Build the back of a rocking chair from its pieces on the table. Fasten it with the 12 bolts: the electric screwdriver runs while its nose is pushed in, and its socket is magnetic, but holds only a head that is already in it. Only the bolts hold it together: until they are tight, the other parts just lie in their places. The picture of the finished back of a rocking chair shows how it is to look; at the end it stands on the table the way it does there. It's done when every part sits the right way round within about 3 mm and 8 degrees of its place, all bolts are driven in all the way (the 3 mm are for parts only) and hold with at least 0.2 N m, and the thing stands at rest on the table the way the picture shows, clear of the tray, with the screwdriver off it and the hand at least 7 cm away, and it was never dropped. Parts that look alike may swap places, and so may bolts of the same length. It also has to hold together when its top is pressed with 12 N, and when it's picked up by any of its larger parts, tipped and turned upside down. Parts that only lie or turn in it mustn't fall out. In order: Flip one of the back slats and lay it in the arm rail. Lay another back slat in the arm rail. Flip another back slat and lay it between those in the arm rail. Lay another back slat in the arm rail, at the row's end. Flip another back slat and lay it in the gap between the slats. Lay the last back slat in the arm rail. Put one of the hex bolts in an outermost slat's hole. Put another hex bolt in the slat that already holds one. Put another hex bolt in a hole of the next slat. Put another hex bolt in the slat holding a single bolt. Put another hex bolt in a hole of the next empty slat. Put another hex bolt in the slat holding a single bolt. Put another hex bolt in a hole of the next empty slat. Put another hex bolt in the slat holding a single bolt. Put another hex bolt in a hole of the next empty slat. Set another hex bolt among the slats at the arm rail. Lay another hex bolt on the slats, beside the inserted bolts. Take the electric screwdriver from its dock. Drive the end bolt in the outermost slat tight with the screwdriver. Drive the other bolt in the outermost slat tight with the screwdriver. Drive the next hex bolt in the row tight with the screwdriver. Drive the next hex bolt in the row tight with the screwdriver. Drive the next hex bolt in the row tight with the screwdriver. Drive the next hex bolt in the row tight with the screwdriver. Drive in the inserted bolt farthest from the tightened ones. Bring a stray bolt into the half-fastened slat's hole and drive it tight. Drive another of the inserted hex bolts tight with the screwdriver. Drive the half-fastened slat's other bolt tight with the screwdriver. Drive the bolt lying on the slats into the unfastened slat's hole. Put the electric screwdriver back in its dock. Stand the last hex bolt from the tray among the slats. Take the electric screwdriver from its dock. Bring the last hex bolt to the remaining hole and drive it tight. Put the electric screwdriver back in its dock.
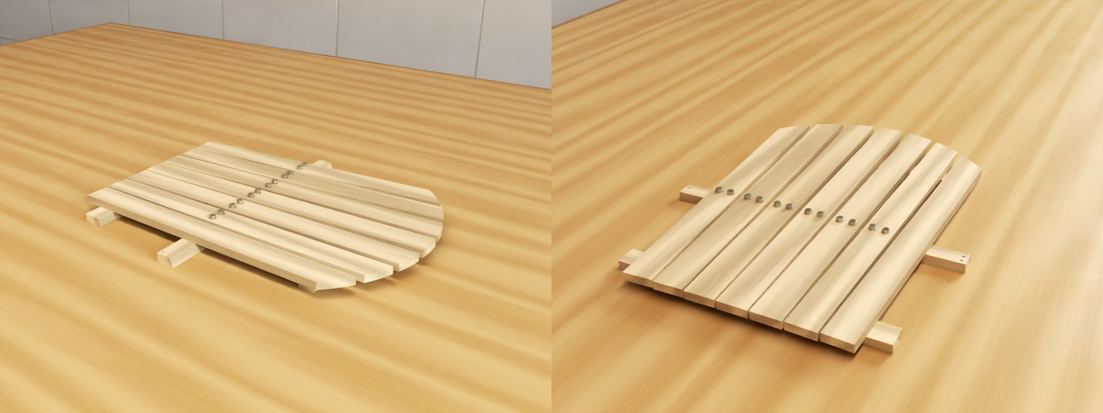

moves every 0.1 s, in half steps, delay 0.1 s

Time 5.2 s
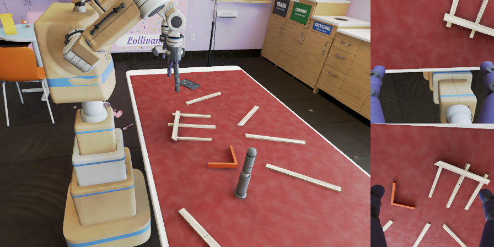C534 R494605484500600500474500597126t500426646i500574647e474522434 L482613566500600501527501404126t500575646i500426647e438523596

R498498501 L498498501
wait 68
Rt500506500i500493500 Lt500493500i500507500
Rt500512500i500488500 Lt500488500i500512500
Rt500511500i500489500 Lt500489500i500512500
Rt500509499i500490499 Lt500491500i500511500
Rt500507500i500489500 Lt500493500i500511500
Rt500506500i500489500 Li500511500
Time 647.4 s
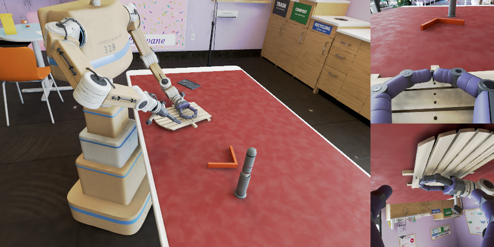C534 R491662511542565564428481566110t500436646i500563647e430591427 L521681535553519417416500446001t500509630i500492631e451634626

L498500501
hold
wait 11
L498498501
L498502501
hold
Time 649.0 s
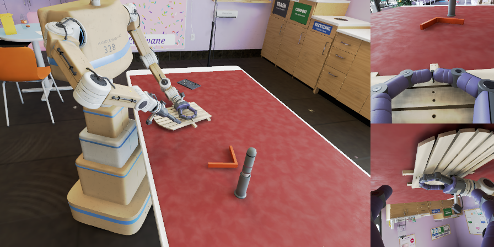C534 R491662511542565564428481566110t500436646i500563647e430591427 L521682535553519417416500446001t500509630i500492631e451635626

L498500500
hold
hold
hold
hold
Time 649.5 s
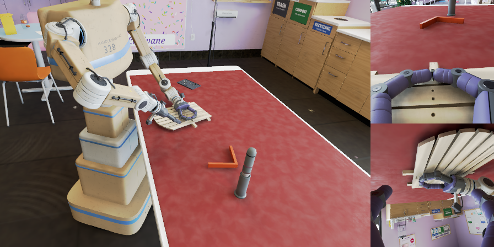C534 R491662511542565564428481566110t500436646i500563647e430591427 L521683534553519417416500446001t500509630i500492631e451635625

hold
Lt500497498i500505497
Lt500499499i500502499
Lt500501500i500499500
Lt500504500i500496500
hold
Lt500502500
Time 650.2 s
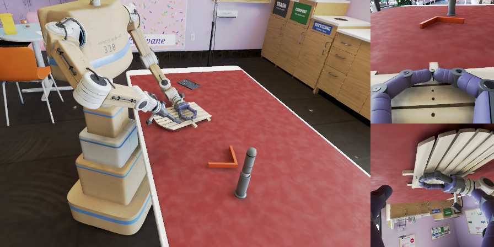C534 R491662511542565564428481566110t500436646i500563647e430591427 L521683534553519417416500446003t500511630i500491631e451635625

Lt500502500i500497500
Lt500501500
Lt500504500i500496500
hold
Li500497500
hold
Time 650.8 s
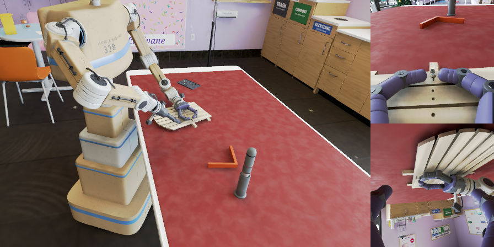C534 R491662511542565564428481566110t500436646i500563647e430591427 L521683534553519417416500446015t500516630i500485631e451635625

L497496503
L494490507
L491482512
L490480514
L491480512
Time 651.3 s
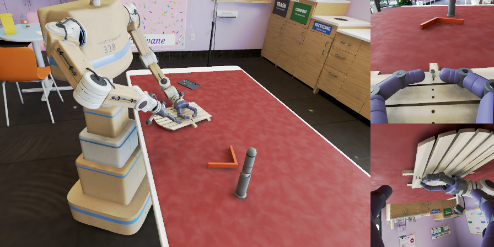C534 R491662511542565564428481566110t500436646i500563647e430591427 L520681536553519417416500446017t500517630i500483631e450635628

L494488509
hold
hold
hold
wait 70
L500496502500502500500
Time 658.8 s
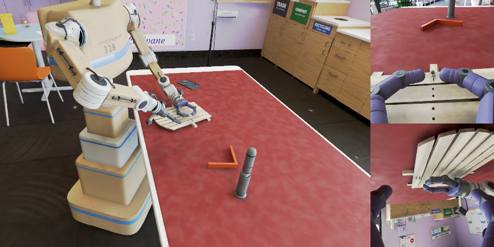C534 R491662511542565564428481566110t500436646i500563647e430591427 L519679537553519417416500446017t500517630i500483631e449634631

L499494510506504493500
L499492520516506486500t500499500i500501500
L497488534530510472500
L500484548543514461500t500498499
L501478560554520452500t500499500i500501500
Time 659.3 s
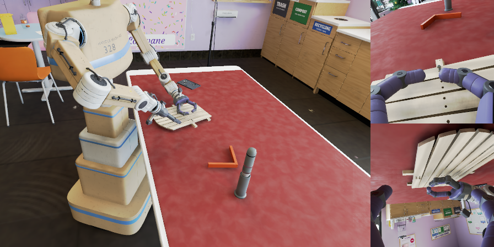C534 R491662511542565564428481566110t500436646i500563647e430591427 L519678542551523417414516451016t500516630i500484631e450632636

L500474566559526447500e534446577
L499474570561532445500t500498499i500504498
L499476570561534447500t500497498i500505497
L498478572561538447500t500496498i500506497
L497480569558540449500t500498499i500503499
